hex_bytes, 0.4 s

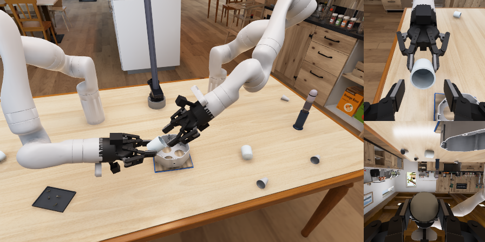R -99 496 498, 94 20 28, -28 2 96, 42. L -26 458 522, -78 58 -23, -28 0 96, 60. Camera 1438, 1 61 79, 100 -2 0

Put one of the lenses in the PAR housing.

800800801800800800A528097FD86A80280E8014AF
